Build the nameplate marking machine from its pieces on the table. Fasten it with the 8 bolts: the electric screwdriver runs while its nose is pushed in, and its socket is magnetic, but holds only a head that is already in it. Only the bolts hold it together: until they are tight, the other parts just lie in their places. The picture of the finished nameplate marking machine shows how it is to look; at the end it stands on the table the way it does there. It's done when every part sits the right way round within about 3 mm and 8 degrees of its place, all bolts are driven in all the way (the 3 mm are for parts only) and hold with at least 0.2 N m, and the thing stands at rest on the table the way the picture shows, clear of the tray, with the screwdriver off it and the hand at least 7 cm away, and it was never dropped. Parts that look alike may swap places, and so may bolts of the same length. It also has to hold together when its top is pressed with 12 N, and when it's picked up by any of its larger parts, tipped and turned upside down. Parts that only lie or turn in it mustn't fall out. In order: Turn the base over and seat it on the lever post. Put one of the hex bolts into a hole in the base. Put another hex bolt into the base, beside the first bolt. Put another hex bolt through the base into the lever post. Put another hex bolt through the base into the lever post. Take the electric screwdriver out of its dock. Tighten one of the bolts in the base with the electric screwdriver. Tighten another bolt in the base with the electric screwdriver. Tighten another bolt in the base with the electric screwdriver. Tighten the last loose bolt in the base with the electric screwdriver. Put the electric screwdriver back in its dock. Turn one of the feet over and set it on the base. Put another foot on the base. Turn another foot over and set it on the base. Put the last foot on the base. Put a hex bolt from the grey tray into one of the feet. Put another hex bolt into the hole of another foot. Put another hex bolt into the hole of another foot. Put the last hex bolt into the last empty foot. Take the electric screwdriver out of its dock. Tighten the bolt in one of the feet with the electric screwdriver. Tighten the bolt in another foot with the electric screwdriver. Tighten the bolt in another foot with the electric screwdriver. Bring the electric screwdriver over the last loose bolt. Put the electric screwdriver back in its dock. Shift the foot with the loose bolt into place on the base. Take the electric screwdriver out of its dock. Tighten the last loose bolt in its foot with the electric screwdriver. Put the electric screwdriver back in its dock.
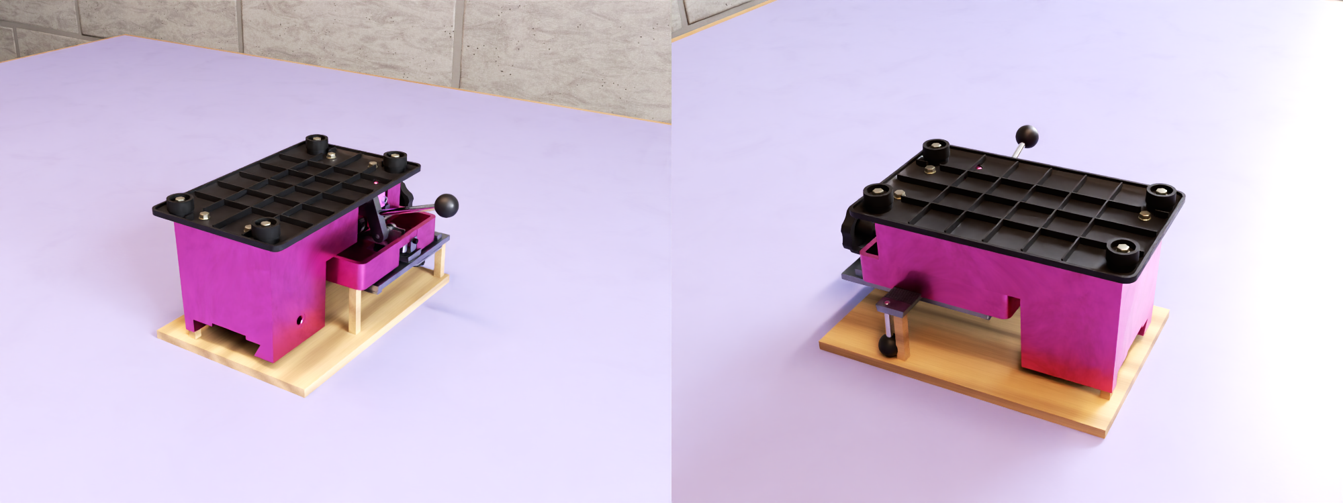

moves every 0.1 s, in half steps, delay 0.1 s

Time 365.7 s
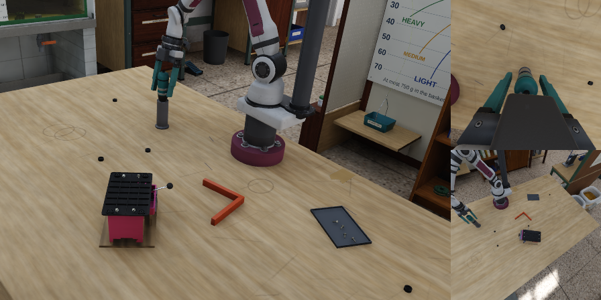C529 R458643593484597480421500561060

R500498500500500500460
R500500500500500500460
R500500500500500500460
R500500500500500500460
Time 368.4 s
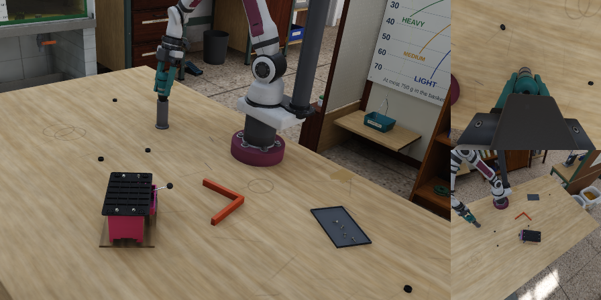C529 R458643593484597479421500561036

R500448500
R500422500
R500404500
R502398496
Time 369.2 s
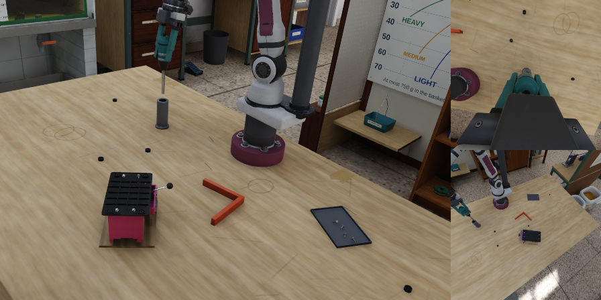C529 R458611587484597481421499562036

R497470394
R497478390498502500500
R499484388
R501488386
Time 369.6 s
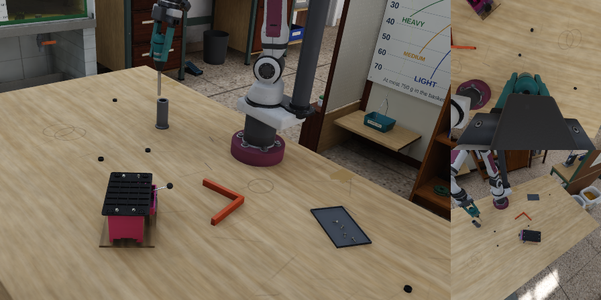C529 R458605565484597482422499562036

R499490388
R499492388
R499494388496500502500
R499496386
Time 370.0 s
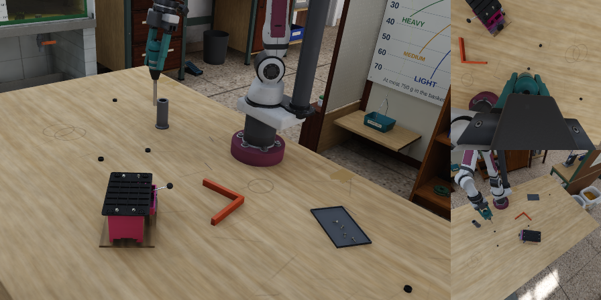C529 R457604542484597482422499563036

R499500386
R501506386496500500500
R499506388
R499506388
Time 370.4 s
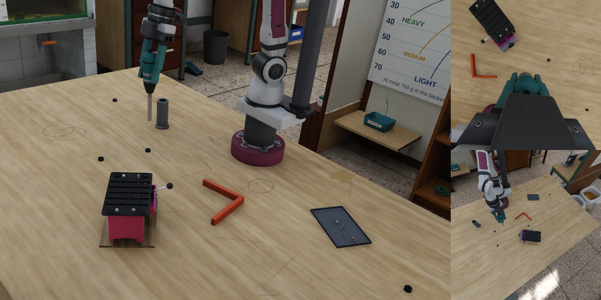C529 R457605518484597482422499563036

R499506390496500500500
R501508388496502500500
R499512390
R499514392
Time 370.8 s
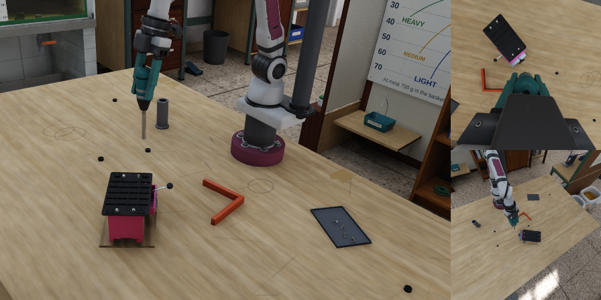C529 R457606496484597482423499564036

R499518406
R499524426
R499524450
R498520470
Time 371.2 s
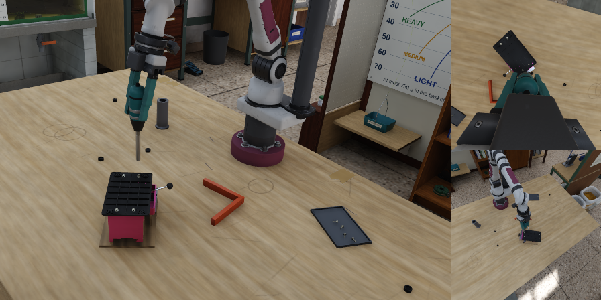C529 R456611478484597481423499564036

R498516484
R500512492
R500506498
hold
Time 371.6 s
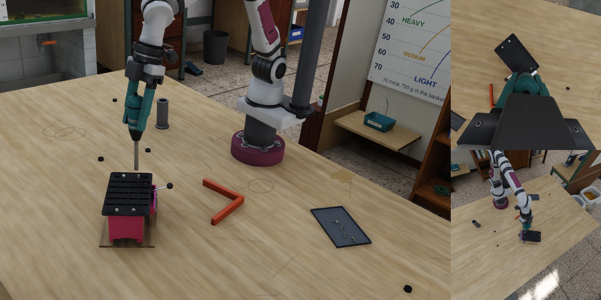C529 R456615475483597480423500564036

hold
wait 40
R502502502
R502508504
R502510504
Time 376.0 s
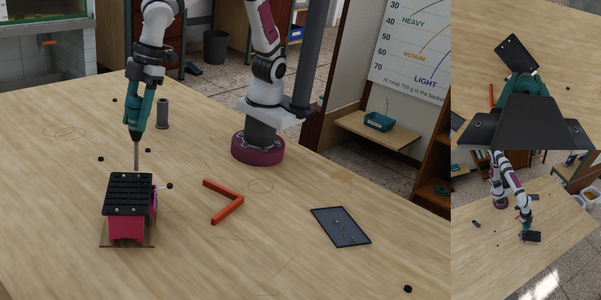C529 R456615475483597480423500564036

R502508504
R502506504
R502504504
R502504504
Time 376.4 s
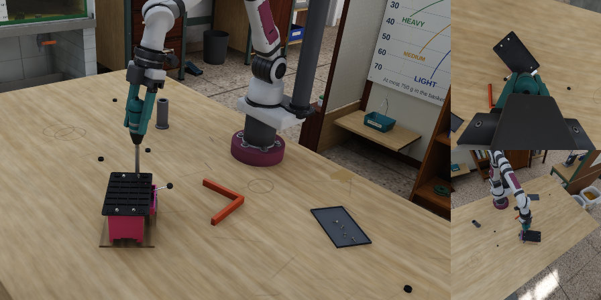C529 R456617476483597480423500564036

R502502504
hold
R502500502
hold
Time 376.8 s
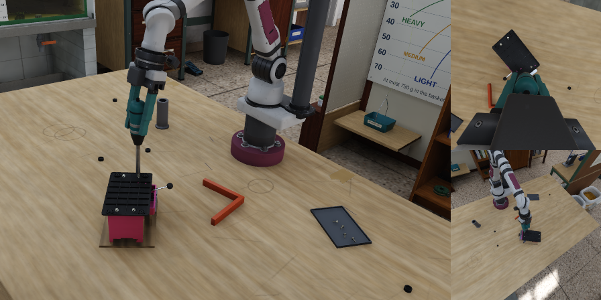C529 R457618477483597480423500564036

hold
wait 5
R500500500
R500502500
R500502500
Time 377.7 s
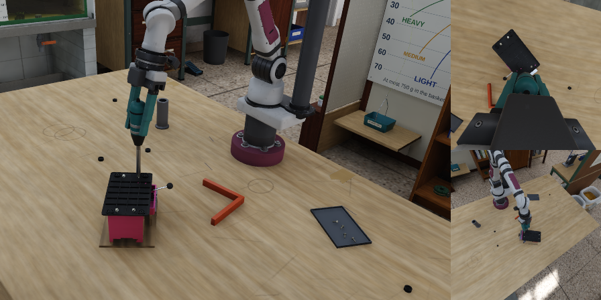C529 R457619477483597480423500564036

R500502500
hold
R502500500
R500500500
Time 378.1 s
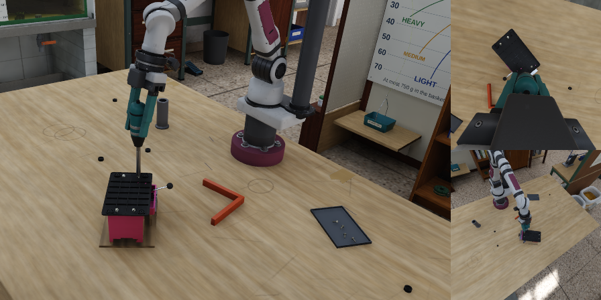C529 R457619477483597480423500564036

R500500500
R500500500
R500500500
R500502500
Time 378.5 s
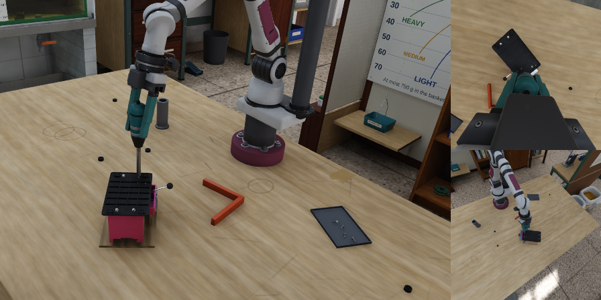C529 R457620477484597480423500564036

R498502500
R498504500
R498506502
R500506500
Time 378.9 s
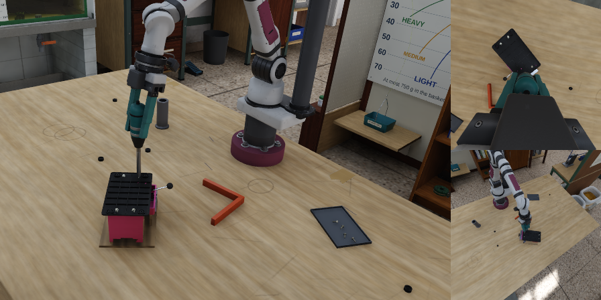C529 R457620477484597480423501564036

R500506500
R500508500
hold
R498506500
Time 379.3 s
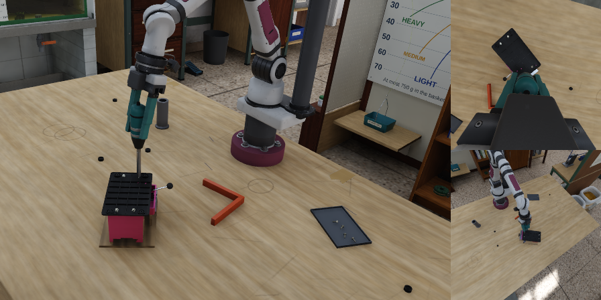C529 R457620477484597480423500564036

R498506500
hold
hold
hold
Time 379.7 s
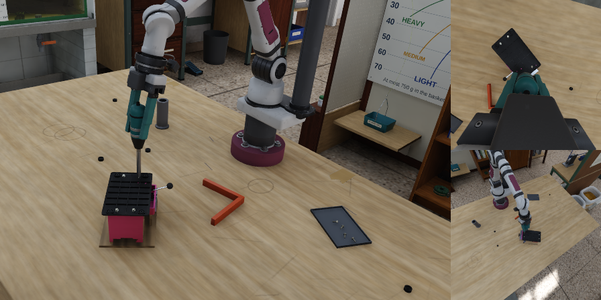C529 R457620477484597480423501564036

hold
hold
hold
hold
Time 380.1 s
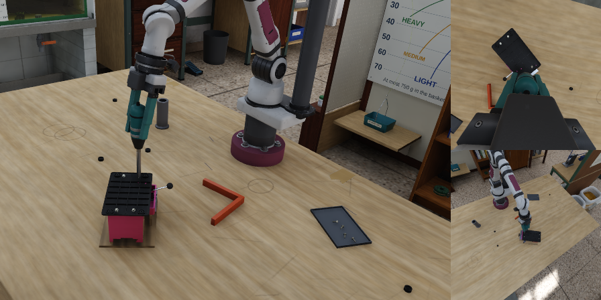C529 R457621477484597480423501564036

hold
hold
R498506500
hold
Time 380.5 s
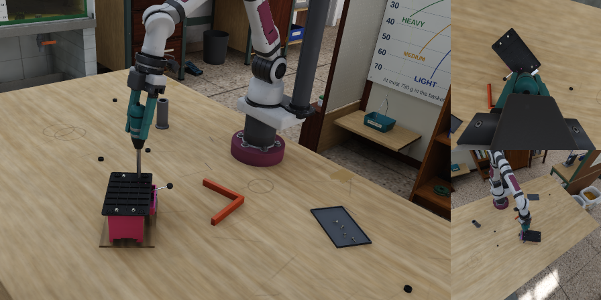C529 R457621477484597480423501564036

R498508500
hold
hold
R500506500
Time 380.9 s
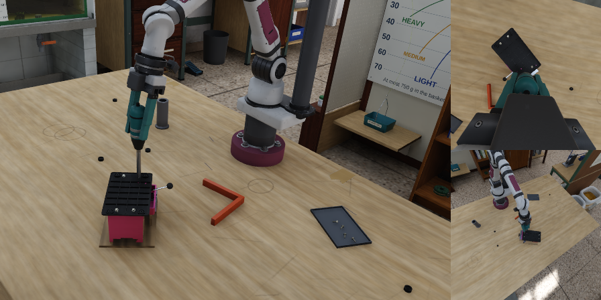C529 R457621477484597480423501564036

hold
hold
hold
hold
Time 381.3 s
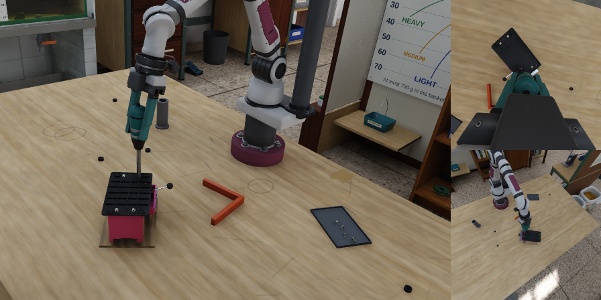C529 R457621477484597480423500564036

hold
hold
hold
hold
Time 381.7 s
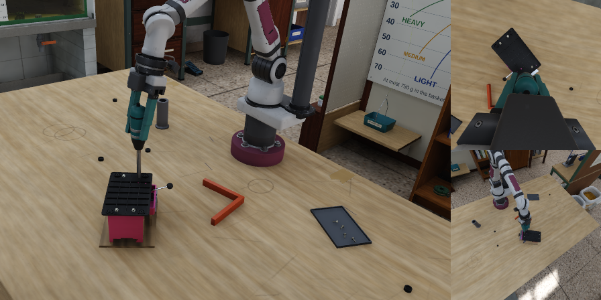C529 R457621477484597480423500564036

hold
hold
hold
hold
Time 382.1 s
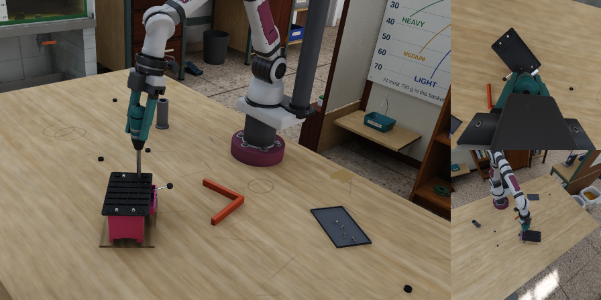C529 R457621477484597480423500564036

hold
hold
hold
hold
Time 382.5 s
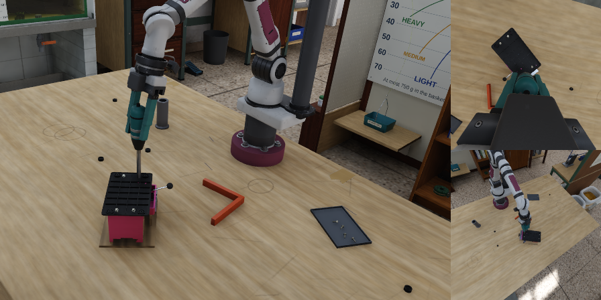C529 R457621477484597480423500564036

hold
hold
hold
hold
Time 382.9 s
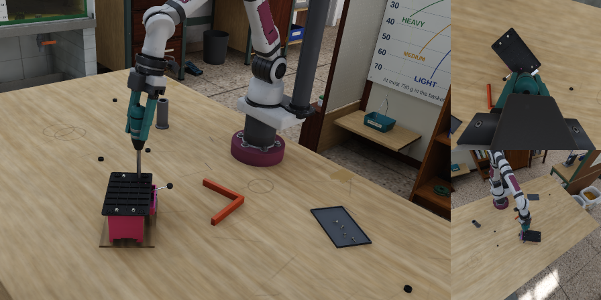C529 R457621477484597480423500564036

hold
hold
hold
hold
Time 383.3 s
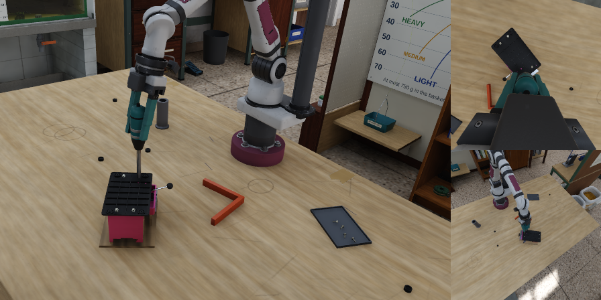C529 R457621477484597480423500564036

hold
hold
hold
hold
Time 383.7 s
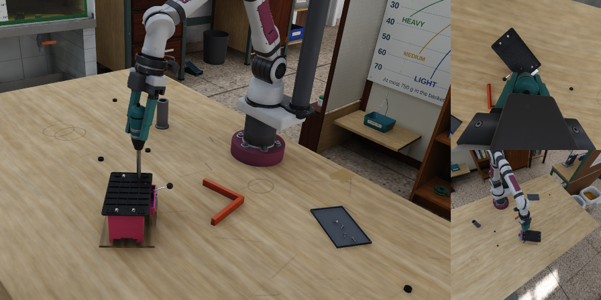C529 R457621477484597480423500564036

hold
hold
hold
hold
